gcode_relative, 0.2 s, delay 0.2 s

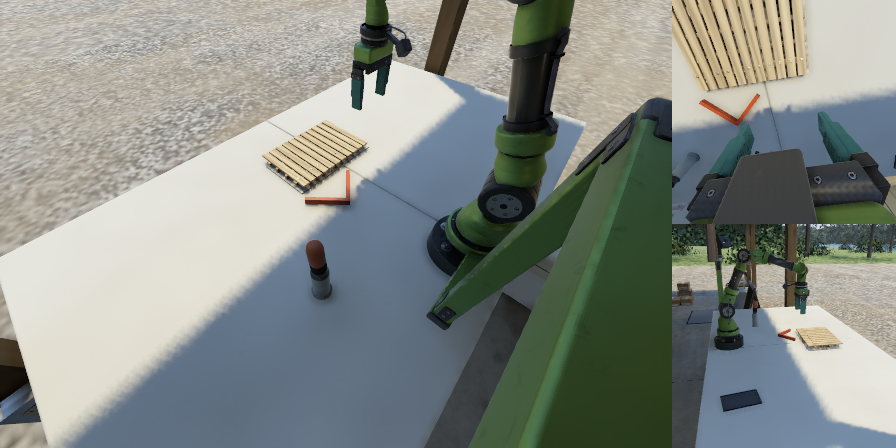R 403 -102 982, 0 -1 -100, 0 -100 1, 93. Camera 29 445 1297, 40 -44 -80, -74 -67 0

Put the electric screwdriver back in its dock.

G4 P0
